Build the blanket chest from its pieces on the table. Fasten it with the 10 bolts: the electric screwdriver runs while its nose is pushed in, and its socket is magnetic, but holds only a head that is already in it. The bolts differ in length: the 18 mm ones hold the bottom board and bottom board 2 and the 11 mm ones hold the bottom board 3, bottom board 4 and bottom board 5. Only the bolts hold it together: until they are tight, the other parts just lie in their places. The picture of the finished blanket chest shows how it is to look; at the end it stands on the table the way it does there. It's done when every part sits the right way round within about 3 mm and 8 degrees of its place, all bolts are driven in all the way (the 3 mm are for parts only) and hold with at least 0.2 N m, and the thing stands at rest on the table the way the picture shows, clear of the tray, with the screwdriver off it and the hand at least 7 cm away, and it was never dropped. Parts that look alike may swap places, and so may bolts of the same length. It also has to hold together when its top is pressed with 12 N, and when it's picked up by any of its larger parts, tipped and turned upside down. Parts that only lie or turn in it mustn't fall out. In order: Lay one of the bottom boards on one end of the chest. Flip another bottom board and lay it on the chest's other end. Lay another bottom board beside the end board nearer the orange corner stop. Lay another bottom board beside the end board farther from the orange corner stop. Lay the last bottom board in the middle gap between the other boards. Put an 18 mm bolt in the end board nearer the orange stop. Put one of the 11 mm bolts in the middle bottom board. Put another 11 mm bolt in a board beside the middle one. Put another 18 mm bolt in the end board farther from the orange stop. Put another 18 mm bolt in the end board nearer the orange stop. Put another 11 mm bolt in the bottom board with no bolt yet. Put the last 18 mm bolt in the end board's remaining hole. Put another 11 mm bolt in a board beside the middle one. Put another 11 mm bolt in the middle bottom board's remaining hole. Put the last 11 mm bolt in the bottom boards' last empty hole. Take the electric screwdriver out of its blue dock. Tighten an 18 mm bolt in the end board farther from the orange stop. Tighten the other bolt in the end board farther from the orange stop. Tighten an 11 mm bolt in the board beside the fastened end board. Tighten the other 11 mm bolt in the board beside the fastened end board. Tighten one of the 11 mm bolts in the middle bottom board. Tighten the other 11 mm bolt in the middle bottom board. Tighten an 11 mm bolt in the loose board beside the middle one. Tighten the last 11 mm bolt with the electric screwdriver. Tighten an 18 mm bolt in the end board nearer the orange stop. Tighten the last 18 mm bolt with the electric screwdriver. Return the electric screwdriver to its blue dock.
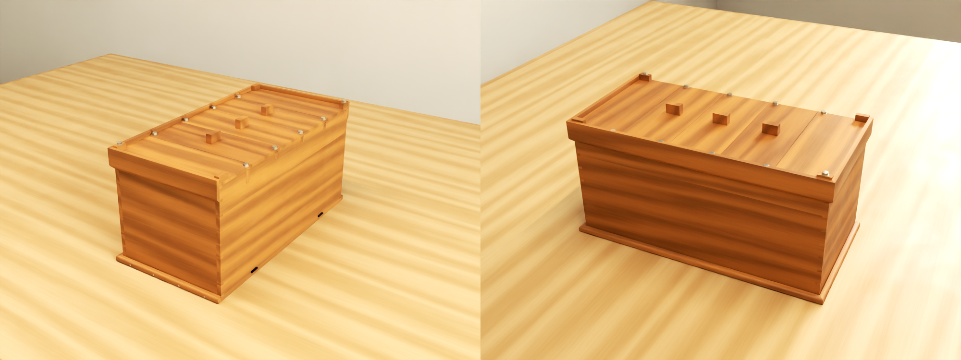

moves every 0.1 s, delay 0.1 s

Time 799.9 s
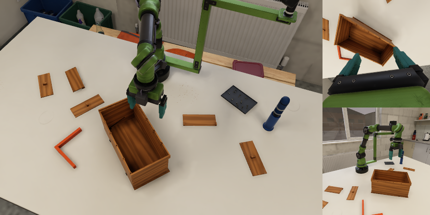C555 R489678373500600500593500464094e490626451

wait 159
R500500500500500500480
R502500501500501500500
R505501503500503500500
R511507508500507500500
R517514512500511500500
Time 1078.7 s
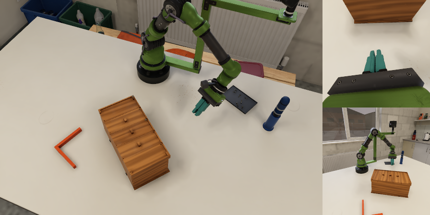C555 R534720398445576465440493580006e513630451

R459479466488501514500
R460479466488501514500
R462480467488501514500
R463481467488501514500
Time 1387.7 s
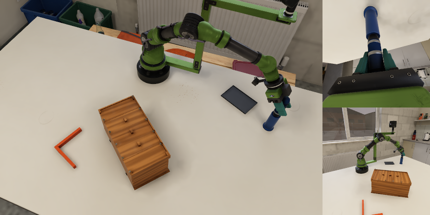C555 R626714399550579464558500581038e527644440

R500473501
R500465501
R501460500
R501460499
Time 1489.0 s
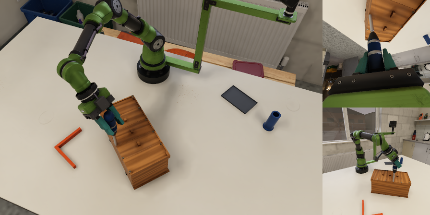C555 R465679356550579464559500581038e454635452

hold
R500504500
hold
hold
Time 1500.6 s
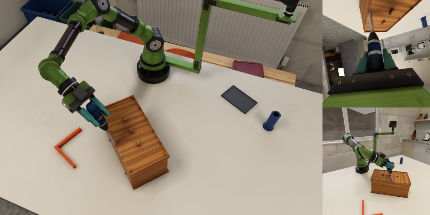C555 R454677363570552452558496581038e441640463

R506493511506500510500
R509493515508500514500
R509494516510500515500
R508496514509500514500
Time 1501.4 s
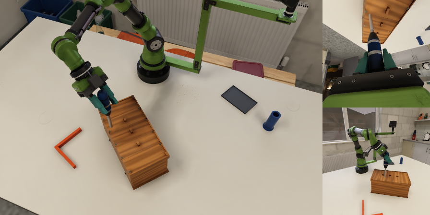C555 R459673372550578464559499581038e457628466

R500499500
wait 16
R499500500
R498502499
R498503498501500501500
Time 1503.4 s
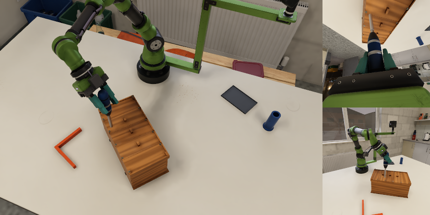C555 R459673372550578464559499581038e457628466

R498504498
R497504498500500500500
R497504498
R497503497
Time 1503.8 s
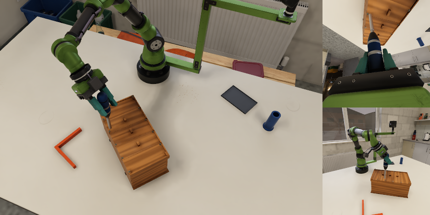C555 R458675371550579464559499581038e456629465

R497504497
R497504498
R498503498
hold
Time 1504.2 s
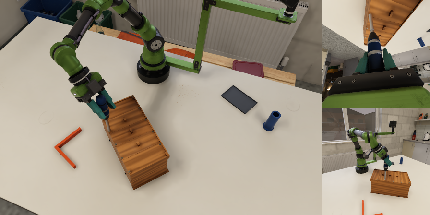C555 R457677370550579464559499581038e454630464

R499501500
hold
R500502499
hold
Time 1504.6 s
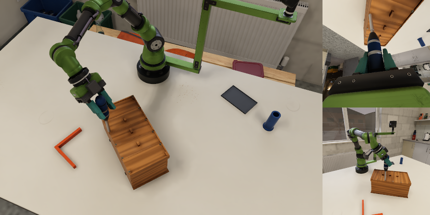C555 R457677370550579464559499581038e454631464

hold
hold
hold
R499502501
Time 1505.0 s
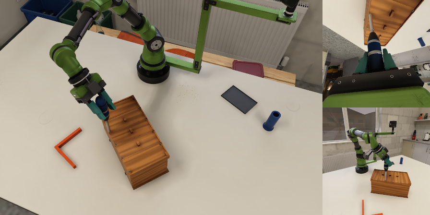C555 R457677369550579464559499581038e454631463

hold
hold
R500502500
R500502499
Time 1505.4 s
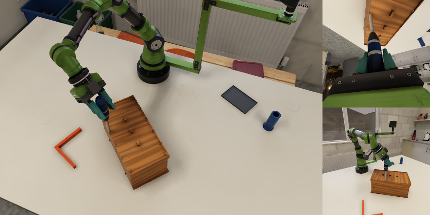C555 R457677370550578464559499581038e454631464

R500503499
R500504500
R500505500
R499505500
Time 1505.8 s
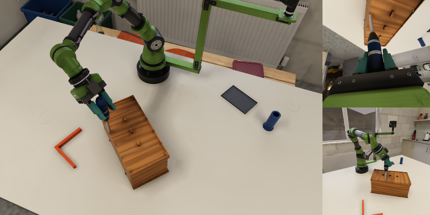C555 R457678369550579464559499581038e454631463

R499505501
hold
R499504500
hold
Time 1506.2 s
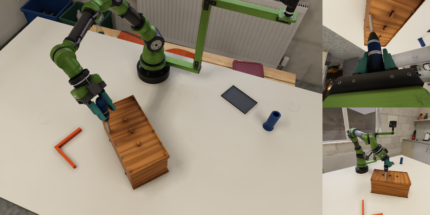C555 R457679369550578464559499581038e454631463

hold
R500504500
hold
hold
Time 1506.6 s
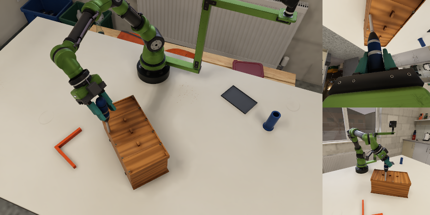C555 R457679369550579464559499581038e454631463

hold
hold
hold
R499504500
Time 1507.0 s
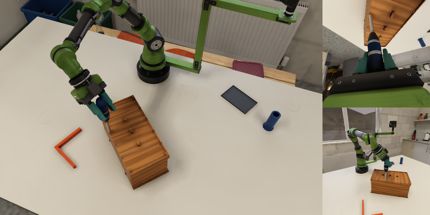C555 R457679369550579464559499581038e454631463

hold
hold
R500504501
hold
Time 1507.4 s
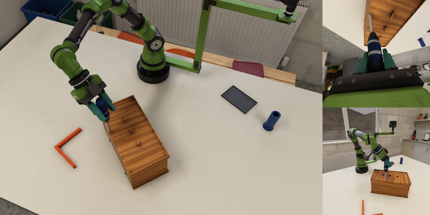C555 R457679369550579464559499581038e454631463

R500504500
hold
hold
hold
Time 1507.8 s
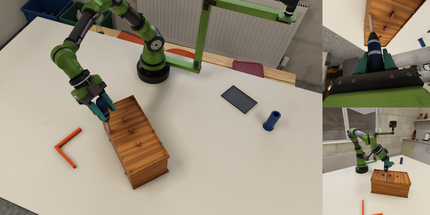C555 R457679369550579464559499581038e454631463

hold
hold
hold
hold
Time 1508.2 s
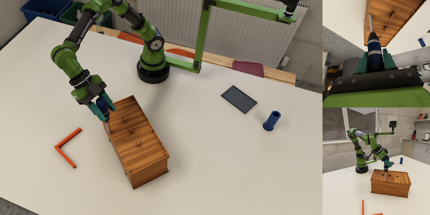C555 R457679369550579464559499581038e454631463

R500504500
hold
hold
R499504500
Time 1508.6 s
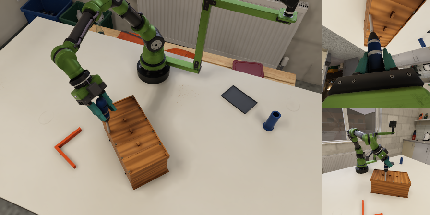C555 R457679369550579464559499581038e454631463

hold
hold
hold
hold
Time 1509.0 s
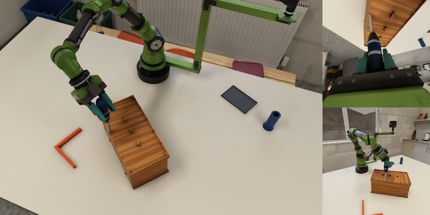C555 R457680369550579464559499581038e454631463

hold
hold
R500504500
hold
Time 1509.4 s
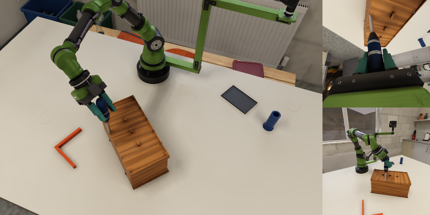C555 R457680369550579464559499581038e453631463

hold
hold
R499504500
hold
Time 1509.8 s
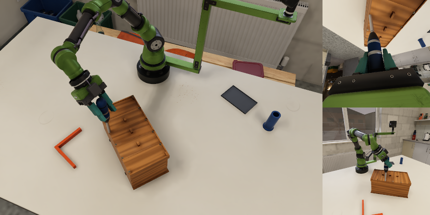C555 R457680369550579464559499581038e454631463

hold
hold
hold
R500505501
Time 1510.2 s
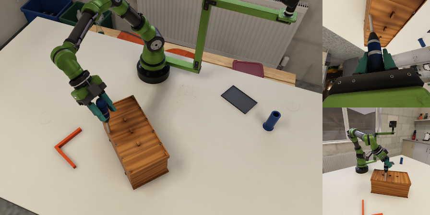C555 R457680369551579464559499581038e453631463

hold
hold
hold
hold
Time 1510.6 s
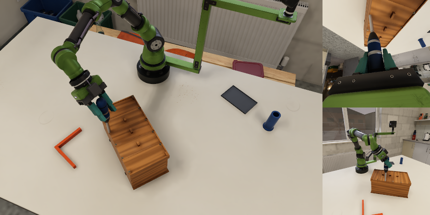C555 R457680369550578464559499581038e454631464

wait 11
R499504500
R500502500
R500499500
R503499501499500503500
R506500503497500506500
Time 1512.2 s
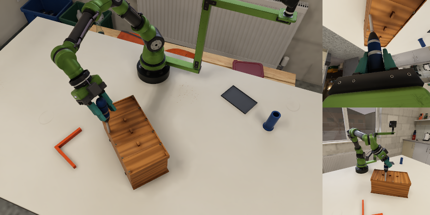C555 R457679369550579464559499581038e454631463

R511501506495500510500
R514503507494500513500
R516505508493499514500
R516506508493499514500
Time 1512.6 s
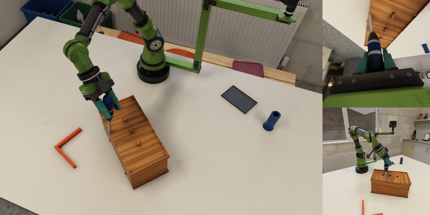C555 R461680372540582458558513580038e463625469

R514506507494500513500
R511506506495500511500
R507503504497500507500e527495505
R503499502498500504500
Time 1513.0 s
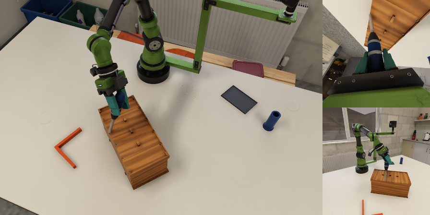C555 R467682375524583450554531578038e479620476

R500494500500500501500
R497488499502500498500
R499489501503498497500
R503492505503496497500
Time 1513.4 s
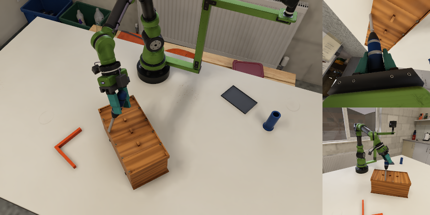C555 R468681375522583449553533578038e481619476

R509492512505491496500
R514491519508486494500
R519491526510481491500
R523491531511478489500
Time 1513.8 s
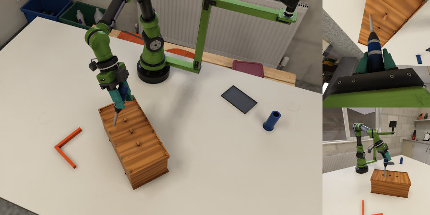C555 R471677380534585461544522587038e479620475

R521492530510479488500
R517493526509482489500
R512496518506487491500
R508498511503491494500
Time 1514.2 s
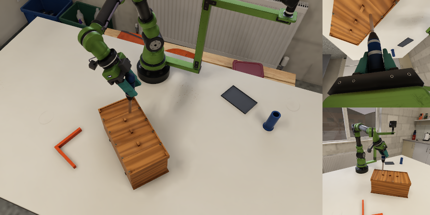C555 R479674392554583484521505598038e473621474

R504499506
R502499502501499499500
hold
hold
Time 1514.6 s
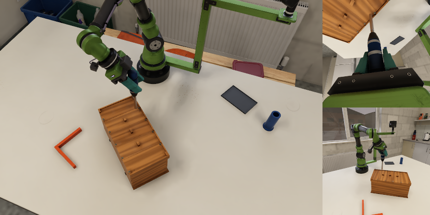C555 R482673396561579494511499599038e471621473

hold
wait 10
R500501501
R501502502
R502503503
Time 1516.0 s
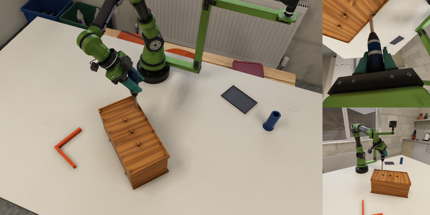C555 R482673396561579494511499599038e471621473

R502504504
R502504504
R502503503
R502503503
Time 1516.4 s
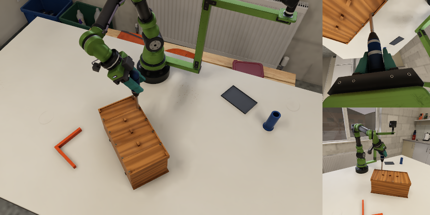C555 R483675398561579494510499599038e473621474

R502504503
R502504503
R502503503
R501502503
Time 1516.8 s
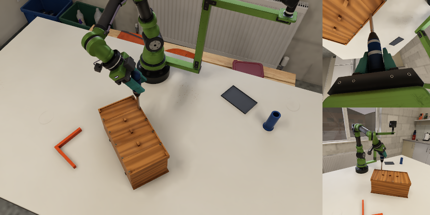C555 R484677399561579494511499599038e475620475

hold
R500501500
R501501500
R501501500
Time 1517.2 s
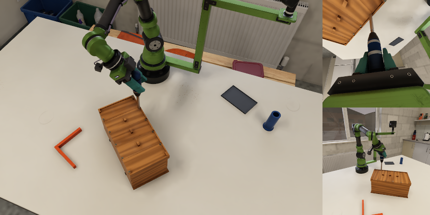C555 R484678399561579494511499599038e476620475

hold
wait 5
R500502500
R501502500
hold
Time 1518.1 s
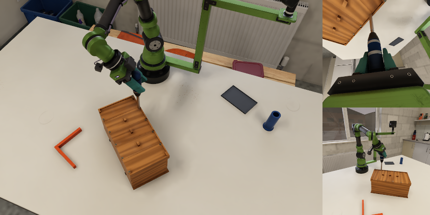C555 R484678399561579494511499599038e476620475

R501502500
R501503499
R501504499
R501505500
